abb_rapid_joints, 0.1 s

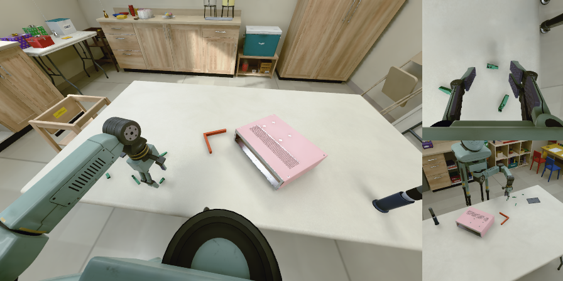R joints -113 91 84 128 79 93 86, 469 258 58, -1 -12 -99, -98 20 -1, 65. Torso joints 607. Base. Camera 233 11 574, 65 9 -75, 13 -99 0
MoveAbsJ [-113.1,90.6,84.3,127.6,79.0,93.1,86.2], vmax, fine, tool0;
g_MoveTo 65.0;
Set_torso [607.3];
Set_base [0.0,0.0,0.0];

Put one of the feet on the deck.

MoveAbsJ [-112.7,91.1,85.1,130.4,82.5,92.7,88.8], vmax, fine, tool0;
g_MoveTo 55.9;
